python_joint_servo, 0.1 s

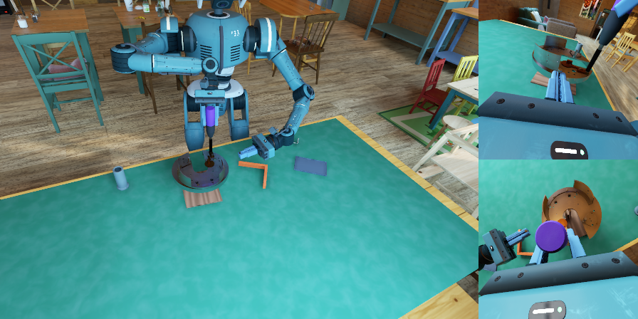R joints 96 31 -96 121 -122 89 -83, 465 -81 262, 57 -5 -82, -9 -100 0, 35. L joints 38 34 -55 80 -47 40 -89, 528 37 142, 25 -95 -17, -97 -26 0, 3. Torso joints 416. Base. Camera 1368 -167 876, -73 17 -66, 18 98 6
right.servo_j([1.672, 0.535, -1.669, 2.114, -2.130, 1.551, -1.447])
right.gripper.move(0.035)
left.servo_j([0.660, 0.599, -0.955, 1.392, -0.821, 0.701, -1.562])
left.gripper.move(0.003)
torso.move(0.416)
base.move(0.000, 0.000, 0.000)

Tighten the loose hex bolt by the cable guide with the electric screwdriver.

right.servo_j([1.688, 0.528, -1.652, 2.075, -2.104, 1.548, -1.483])
right.gripper.move(0.001)
left.servo_j([0.660, 0.598, -0.955, 1.390, -0.821, 0.702, -1.563])
left.gripper.move(0.000)
